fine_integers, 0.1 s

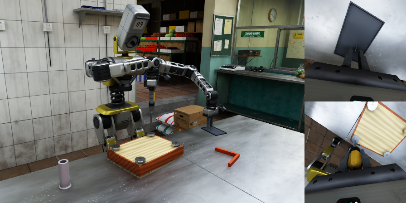R 354 -34 265, -1 0 -100, 71 -71 -1, 31. L 405 437 32, 0 1 -100, 1 -100 -1, 18. Base. Camera 1338 -854 587, -74 62 -25, 64 77 2
35374,-3446,26535,-28963,-12008,53,3085,40468,43699,3243,-31345,-193,50,1830,0,0,0

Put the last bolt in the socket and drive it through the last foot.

35363,-3444,26626,-28964,-12006,50,2,40465,43709,3043,-31429,-194,12,1230,2,-6,2
